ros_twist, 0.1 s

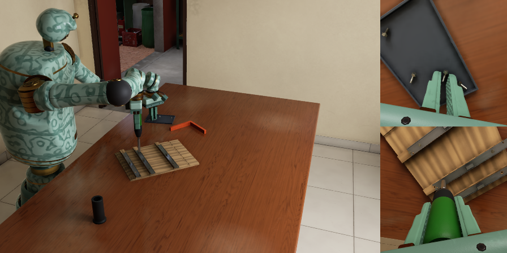R 433 -52 161, 1 0 -100, 0 -100 0, 34. L 501 318 15, 1 0 -100, -83 -56 0, 10. Base. Camera 504 -1623 937, 9 89 -45, 100 -10 1

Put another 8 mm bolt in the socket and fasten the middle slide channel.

right_twist: {linear: {x: -0.012, y: -0.001, z: 0.000}, angular: {x: 0.00, y: 0.00, z: 0.00}}
right_gripper: {position: 0.000}
left_twist: {linear: {x: 0.000, y: 0.000, z: 0.000}, angular: {x: 0.00, y: 0.00, z: 0.00}}
left_gripper: {position: 0.010}
cmd_vel: {linear: {x: 0.000, y: 0.000}, angular: {z: 0.00}}
